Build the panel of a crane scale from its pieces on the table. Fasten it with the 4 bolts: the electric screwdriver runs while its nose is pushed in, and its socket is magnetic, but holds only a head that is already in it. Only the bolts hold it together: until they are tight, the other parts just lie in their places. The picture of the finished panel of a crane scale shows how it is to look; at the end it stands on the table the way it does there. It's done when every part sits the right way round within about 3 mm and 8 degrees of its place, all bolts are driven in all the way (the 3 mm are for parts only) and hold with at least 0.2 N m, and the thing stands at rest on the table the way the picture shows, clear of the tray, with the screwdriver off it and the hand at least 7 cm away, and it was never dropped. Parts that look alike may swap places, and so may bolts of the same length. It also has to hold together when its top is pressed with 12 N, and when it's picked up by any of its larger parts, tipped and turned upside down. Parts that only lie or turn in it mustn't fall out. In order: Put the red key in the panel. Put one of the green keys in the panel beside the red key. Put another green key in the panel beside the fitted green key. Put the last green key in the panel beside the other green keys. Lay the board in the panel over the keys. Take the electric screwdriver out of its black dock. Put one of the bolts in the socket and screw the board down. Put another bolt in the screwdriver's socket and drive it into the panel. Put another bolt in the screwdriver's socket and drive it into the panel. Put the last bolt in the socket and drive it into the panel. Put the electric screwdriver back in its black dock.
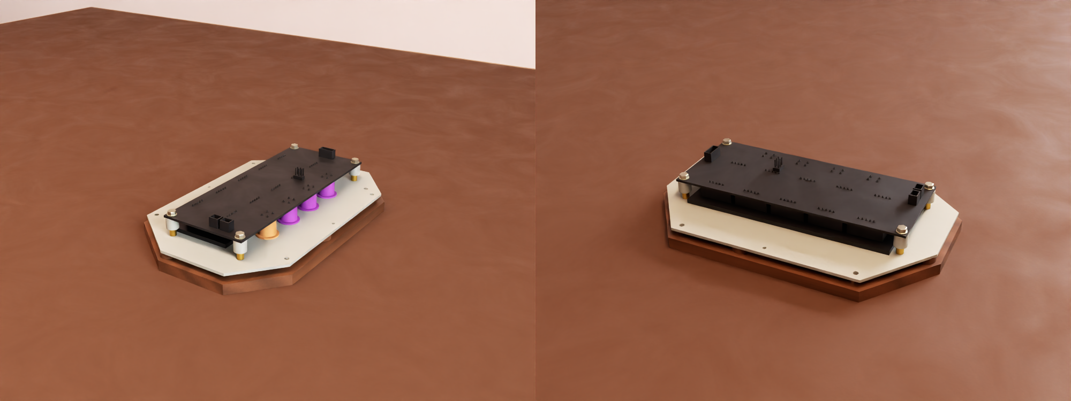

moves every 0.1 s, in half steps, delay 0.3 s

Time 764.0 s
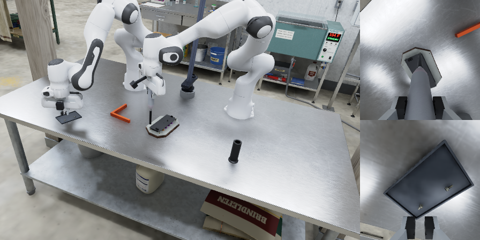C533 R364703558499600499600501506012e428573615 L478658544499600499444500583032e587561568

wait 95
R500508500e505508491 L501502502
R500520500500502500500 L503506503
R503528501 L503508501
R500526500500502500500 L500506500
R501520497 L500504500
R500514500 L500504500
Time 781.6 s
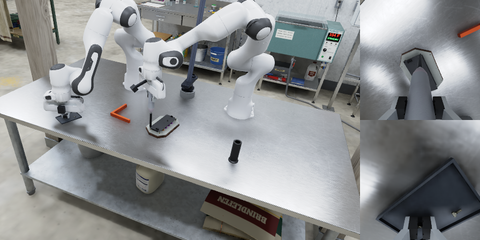C533 R363711562500600499600500505006e426577612 L479662544499600500444500583032e586563566

L501508502
hold
hold
L502506499
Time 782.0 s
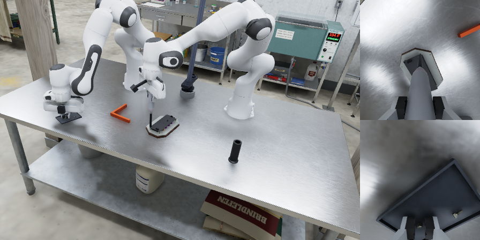C533 R363711562500600499600500505012e426577612 L479662544499600500444500583032e586563566

R500496500
R502488499
R501482493
R501486482
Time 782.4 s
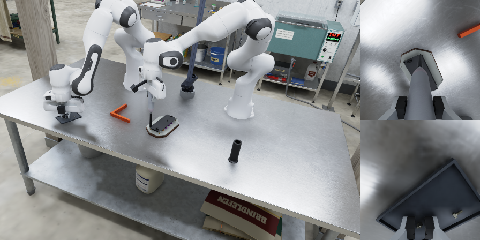C533 R363711562500600499600500505012e426577612 L479662544499600500444500583032e586563566

R500492476
R501496478
R501498487
L501508502
